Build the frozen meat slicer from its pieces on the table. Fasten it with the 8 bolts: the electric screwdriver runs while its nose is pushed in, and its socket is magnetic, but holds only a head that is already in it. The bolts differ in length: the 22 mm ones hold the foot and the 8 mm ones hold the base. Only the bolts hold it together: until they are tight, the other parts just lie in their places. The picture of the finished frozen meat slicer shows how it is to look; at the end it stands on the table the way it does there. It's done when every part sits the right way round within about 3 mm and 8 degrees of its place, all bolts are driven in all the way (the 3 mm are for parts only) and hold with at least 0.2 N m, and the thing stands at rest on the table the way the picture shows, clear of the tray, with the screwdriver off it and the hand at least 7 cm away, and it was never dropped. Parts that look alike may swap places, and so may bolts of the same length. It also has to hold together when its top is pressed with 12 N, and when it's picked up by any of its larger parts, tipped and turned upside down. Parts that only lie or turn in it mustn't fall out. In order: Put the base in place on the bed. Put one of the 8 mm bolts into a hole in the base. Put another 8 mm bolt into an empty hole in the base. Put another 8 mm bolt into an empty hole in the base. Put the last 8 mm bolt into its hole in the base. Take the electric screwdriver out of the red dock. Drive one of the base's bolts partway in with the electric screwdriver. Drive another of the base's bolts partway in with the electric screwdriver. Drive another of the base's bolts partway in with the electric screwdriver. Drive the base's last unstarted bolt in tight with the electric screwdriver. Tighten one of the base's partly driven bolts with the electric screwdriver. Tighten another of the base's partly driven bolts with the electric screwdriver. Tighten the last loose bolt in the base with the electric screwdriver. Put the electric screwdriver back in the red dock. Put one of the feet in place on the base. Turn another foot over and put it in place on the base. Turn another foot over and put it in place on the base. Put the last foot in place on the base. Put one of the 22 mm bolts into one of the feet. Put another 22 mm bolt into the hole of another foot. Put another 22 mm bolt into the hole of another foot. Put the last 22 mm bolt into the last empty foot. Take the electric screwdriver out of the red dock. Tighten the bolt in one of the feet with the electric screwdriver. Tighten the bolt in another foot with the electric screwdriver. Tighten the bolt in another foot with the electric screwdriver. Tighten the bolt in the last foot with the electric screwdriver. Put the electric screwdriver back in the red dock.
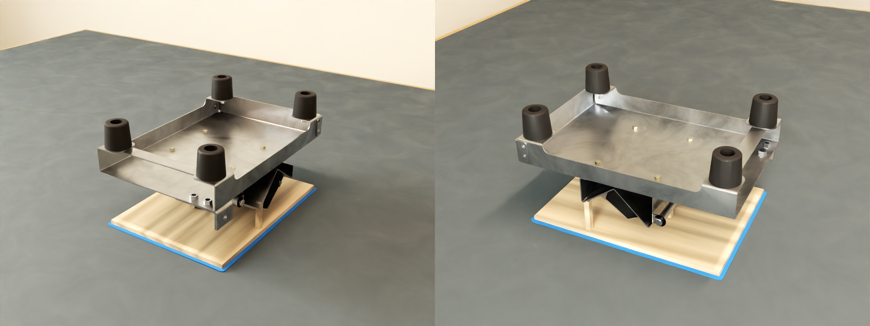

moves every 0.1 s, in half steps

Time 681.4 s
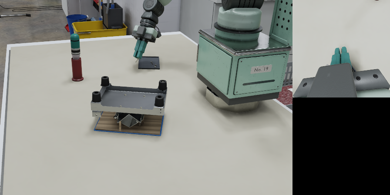C526 R493628606471583452415500552006e568524638

R470476420526520485500
R470474420525518484500
R469474418524518482500
R469474418524520482500
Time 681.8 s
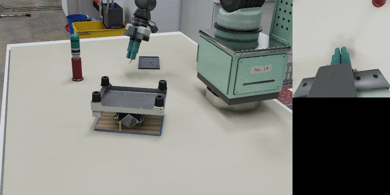C526 R486623589476593472423499563006e544501619

R469476418523520480500
R470478420521518482500
R470480420520518480500
R470478417522518479500
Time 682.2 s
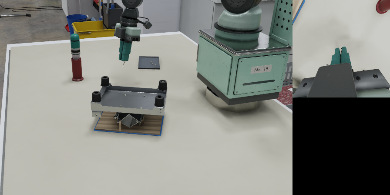C526 R480618572487599489432499574006e523487586

R470476417520518477500
R470476417519520476500
R471476414519520476500
R469476416519518476500
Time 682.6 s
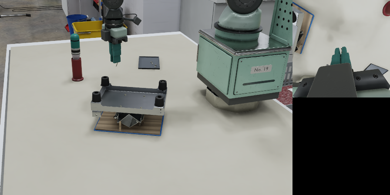C526 R474613555504600504444499583006e516485556

R468476414516518475500
R470478417515520474500
R469478416515520474500
R470478417514520472500
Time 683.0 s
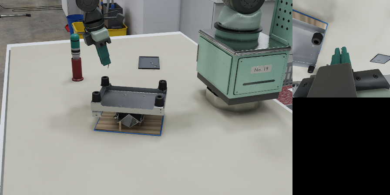C526 R467608537524596513456499590006e510492538

R472478423511518474500
R474480429509516476500
R477486440509514478500
R483492450507512482500
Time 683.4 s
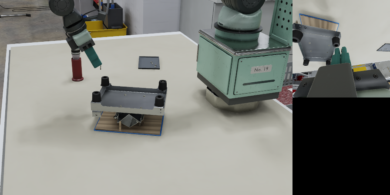C526 R462604522541590516466499594006e504504529

R494502465505510486500
R502512486
R505516496500502497500
hold
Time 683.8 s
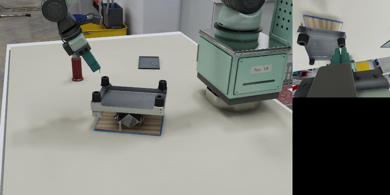C526 R462606519546587516470499595006e501511527

hold
hold
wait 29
R504502502
R515506506
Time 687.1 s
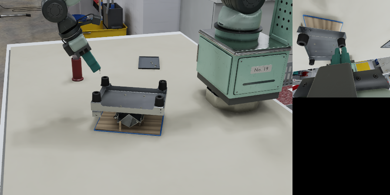C526 R462606519546587516470499595006e501511527

R519514508
R516520508
R512522506
R505520504
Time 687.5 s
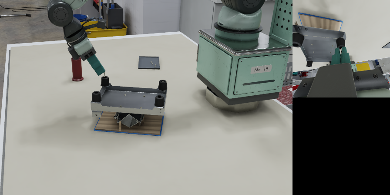C526 R466610521546587516470499595006e502510527

R501514502
R500506500
hold
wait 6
R500502500
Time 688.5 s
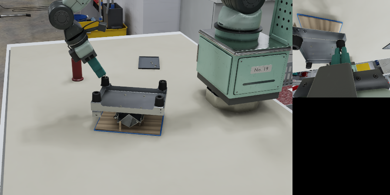C526 R466612521546587516470499595006e501511527

hold
R500502500
R500502500
hold
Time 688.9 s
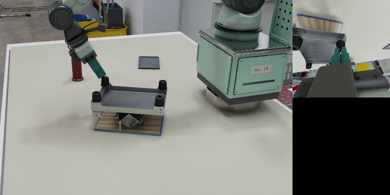C526 R466612521546587516470499595006e501511527

R500502500
R500502500
R500504500
hold
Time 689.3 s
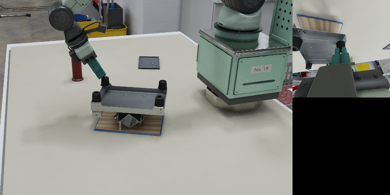C526 R466613521546587516470499595006e501511527

R500502500
R500502500
hold
R500504500
hold
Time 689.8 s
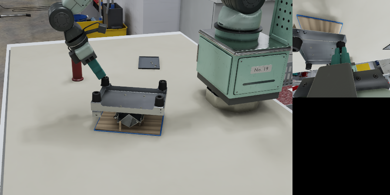C526 R466613521546587516470499595006e501512527

hold
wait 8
R500500500500500500515
R500500500500500500503
R500500500500500500506
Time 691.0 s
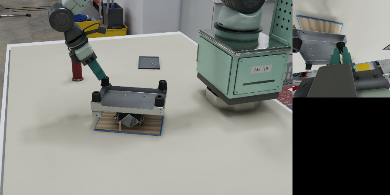C526 R466613521546587516470499595018e501512527

hold
hold
hold
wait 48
R500498500
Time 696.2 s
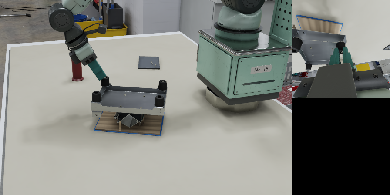C526 R466613521546587516470499595012e501512527

R501484502
R503468508500496500500
R512470533498488501500
R524486559498478504500
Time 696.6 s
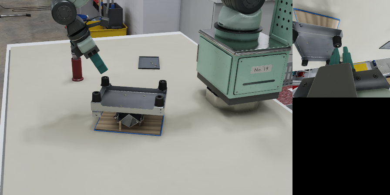C526 R468608526544588518464499593012e503507528

R530498580499470506500
R532506586498466507500
R533512588495464506500
R533512590493464510500
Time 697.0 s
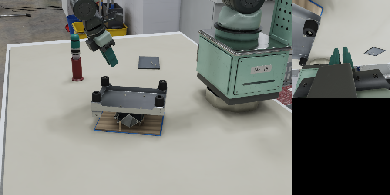C526 R475610544534590525442499581012e507497535

R529512586491466512500
R528512584490468513500
R526514585487468512500
R522514583485470514500
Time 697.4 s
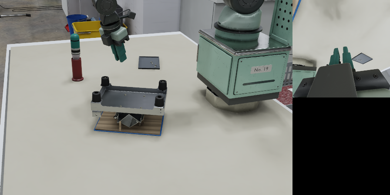C526 R480613562519595524424499566012e512489545

R521514584482470513500
R522514579481472514500
R521512574480472513500
R520510573478474511500
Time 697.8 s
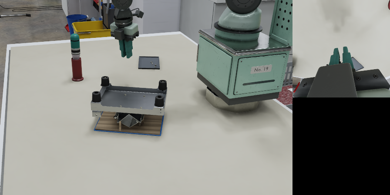C526 R484616578506599513413499548012e517485562

R520510573477474512500
R522512566476474511500
R525514564474476509500
R527514562472476509500
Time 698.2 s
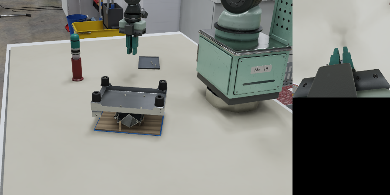C526 R489618592498600495405500532012e526486588

R528514561472476509500
R528512557472478509500
R526512555470480507500
R529512556469480506500
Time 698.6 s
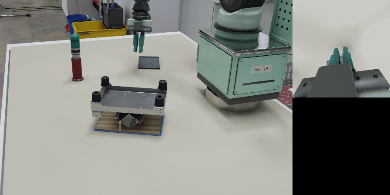C526 R495621605495596473401499516012e543496615

R528512551470478503500
R527512550470478503500
R527512550468480501500
R527514550467482500500
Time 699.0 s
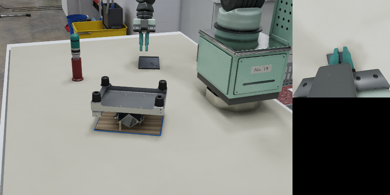C526 R501623615499588452400500501012e556511630

R523514548469482498500
R520516547469480498500
R519514546469482496500
R519516546468482494500
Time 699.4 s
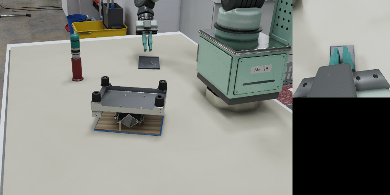C526 R506626625509574434401500488012e558529638

R517514540471484494500
R516516538474484495500
R511516532479486496500
R509518526482490496500
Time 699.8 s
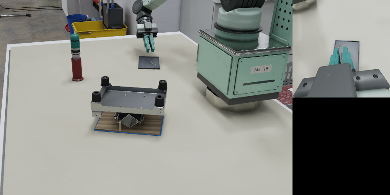C526 R509630633518561423403500477012e553546638

R508522517488494497500
R505526506
R500518500500498500500
hold
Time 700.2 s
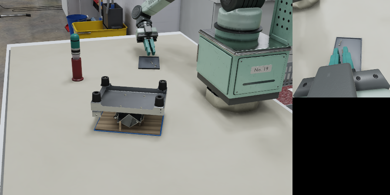C526 R509634634521558421403500475012e550554637

R500500500
hold
hold
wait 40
R500508497
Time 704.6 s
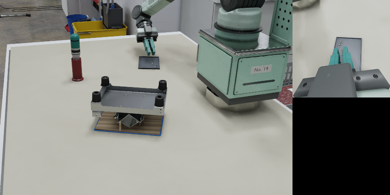C526 R509634634520558421403500475012e550554637

R502516493
R504520489500498500500
R504522489
R501522492
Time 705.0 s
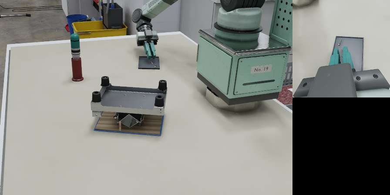C526 R510638632521558421403500474012e550556637

R502518496
R500510500
hold
hold
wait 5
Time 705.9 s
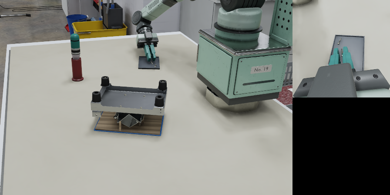C526 R510640632521558421403500474012e549558637

hold
R500502500
hold
R499504498
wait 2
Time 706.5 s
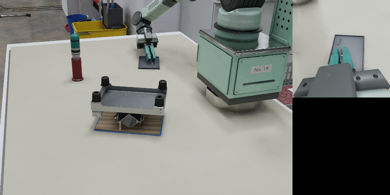C526 R510640632521558421403500474012e549558637

R500502500
R500504500
R502504499
R502504499
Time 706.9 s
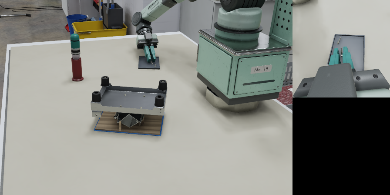C526 R510641632521558421403500474012e549559637

hold
hold
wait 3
Re488494497
hold
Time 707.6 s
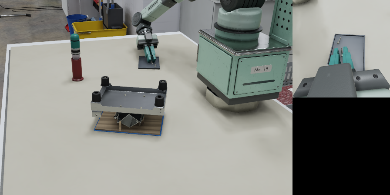C526 R510641632521558421404500474012e548558636

hold
R500500500500500500500
R498500501
hold
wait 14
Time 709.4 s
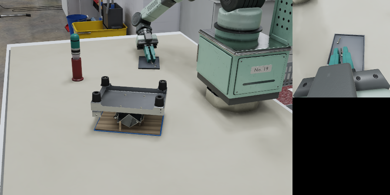C526 R510641632521558421404500474012e547558636

R500500500500500500488
hold
hold
hold
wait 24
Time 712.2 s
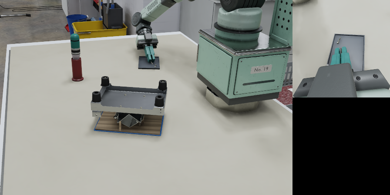C526 R510641632521558421404500474006e547558636

R499496498
R497482492
R492470483506504501500
R485468464512508503500
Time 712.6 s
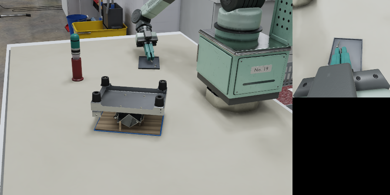C526 R509637629520560423403500476006e549553637

R480474440518512504500
R472476423522516506500
R465478416524518505500
R459478416524518505500
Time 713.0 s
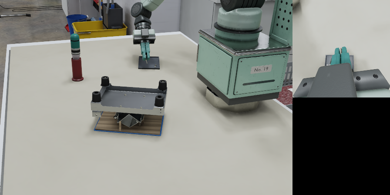C526 R502632613509572431401500487006e552534637

R455478416525518504500
R454480419524516502500
R456480418524516502500
R456480415524516502500
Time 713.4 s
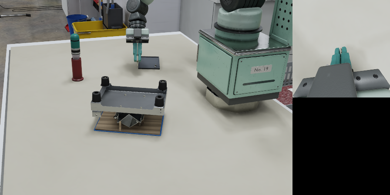C526 R493628595500584445400500499006e546518630

R460480417523516500500
R465482416523516500500
R468482414523516500500
R470480410522516499500
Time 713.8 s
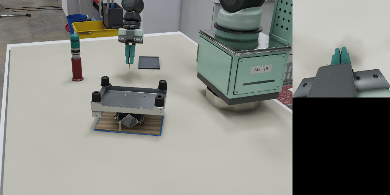C526 R485624577495592460401499511006e534504615

R474480409523516498500
R481480414523516498500
R484480409525516496500
R490482410524516495500
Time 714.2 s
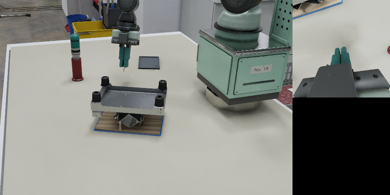C526 R481620558493597477403499522006e521491589

R496480408524516495500
R500480410522516493500
R506480408522516493500
R510480407522516493500
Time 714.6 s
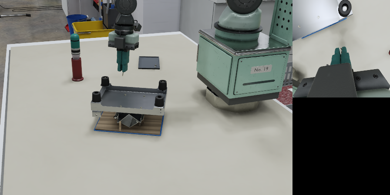C526 R482616539496600494406498534006e517484556

R515480406524516492500
R520480410523516490500
R526482411523516490500
R532482409522516489500
